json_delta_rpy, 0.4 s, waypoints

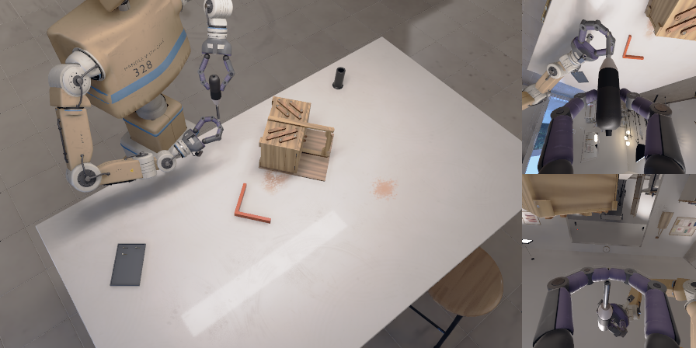R 364 -13 968, 37 90 22, -92 38 -2, 0, tips 0 -7 129, 0 6 130. L 362 -14 1141, 25 -53 -81, 90 44 -2, 28, tips 0 22 145, 0 -23 146. Base. Camera 996 -780 2135, -28 47 -84, 85 52 0

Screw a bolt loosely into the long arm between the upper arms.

{"right": {"position": {"x": -0.2, "y": -0.1, "z": 0.3}, "rotation": {"roll": 0.1, "pitch": 0.0, "yaw": 0.0}, "thumb": {"thumb_x": 0.0, "thumb_y": 3.3, "thumb_z": -2.3}, "index": {"index_x": 0.0, "index_y": -3.0, "index_z": -1.1}}, "left": {"position": {"x": -0.7, "y": 0.1, "z": -7.6}, "grip": 0.10, "thumb": {"thumb_x": 0.0, "thumb_y": -27.2, "thumb_z": -13.3}, "index": {"index_x": 0.0, "index_y": 40.9, "index_z": -22.0}}, "base": {"forward": 0.0, "left": -0.1, "turn_left": 0.0}}
